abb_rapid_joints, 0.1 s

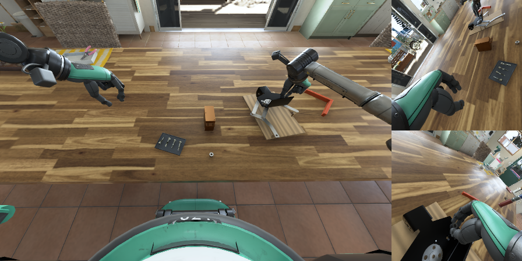R joints 70 53 -66 78 -143 81 -95, 612 -430 79, 1 0 -100, 51 -86 1, 9, tips 15 33 124, 23 59 125, 6 57 125, -10 42 59, -22 40 53. L joints 53 81 -42 116 94 -60 -14, 468 270 191, 0 0 -100, -71 71 0, 23, tips 15 -28 125, 23 -66 126, 7 -66 126, -10 -41 65, -22 -39 59. Torso joints 229. Base. Head -1 49. Camera 137 -1 506, 54 -1 -84, -1 -100 0
T_ROB_R: MoveAbsJ [69.6,53.4,-66.4,77.5,-143.2,81.3,-95.3], vmax, fine, tool0;
T_ROB_R: g_MoveTo 9.5;
T_ROB_R: Set_thumb [14.9,33.4,124.4];
T_ROB_R: Set_index [23.2,58.6,125.1];
T_ROB_R: Set_middle [5.7,57.3,125.2];
T_ROB_R: Set_ring [-10.3,41.8,58.5];
T_ROB_R: Set_little [-21.5,40.5,53.1];
T_ROB_L: MoveAbsJ [53.5,80.7,-42.1,116.4,94.5,-59.9,-14.3], vmax, fine, tool0;
T_ROB_L: g_MoveTo 23.4;
T_ROB_L: Set_thumb [14.6,-27.5,124.6];
T_ROB_L: Set_index [23.1,-66.2,126.0];
T_ROB_L: Set_middle [6.6,-65.8,125.9];
T_ROB_L: Set_ring [-10.4,-40.5,65.5];
T_ROB_L: Set_little [-21.6,-39.5,59.3];
Set_torso [229.0];
Set_base [0.0,0.0,0.0];
Set_head [-0.7,48.9];

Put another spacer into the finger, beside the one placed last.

T_ROB_R: MoveAbsJ [69.6,53.4,-66.5,77.5,-143.3,81.3,-95.3], vmax, fine, tool0;
T_ROB_R: g_MoveTo 0.0;
T_ROB_R: Set_thumb [14.6,39.0,123.2];
T_ROB_R: Set_index [23.0,56.9,124.5];
T_ROB_R: Set_middle [6.0,53.8,123.5];
T_ROB_R: Set_ring [-10.5,41.6,58.6];
T_ROB_R: Set_little [-21.0,40.4,53.9];
T_ROB_L: MoveAbsJ [53.5,80.7,-42.1,116.4,94.5,-60.0,-14.3], vmax, fine, tool0;
T_ROB_L: g_MoveTo 23.5;
T_ROB_L: Set_thumb [14.6,-27.6,124.6];
T_ROB_L: Set_middle [6.6,-65.8,125.8];
T_ROB_L: Set_ring [-10.4,-40.4,65.1];
T_ROB_L: Set_little [-21.6,-39.5,59.4];
